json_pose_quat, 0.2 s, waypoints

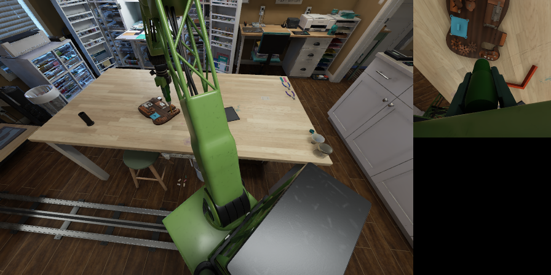R 762 -169 178, 1 0 -100, 57 -82 1, 37. Base. Camera -2 145 710, 48 -41 -78, -65 -76 0
{"arm": {"position": [0.762, -0.169, 0.178], "rotation": [0.001, 0.954, 0.300, 0.007], "gripper": 0.037}, "base": [0.000, 0.000, 0.000]}

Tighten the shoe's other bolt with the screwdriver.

{"arm": {"position": [0.762, -0.169, 0.177], "rotation": [0.000, 0.954, 0.300, 0.007], "gripper": 0.029}}
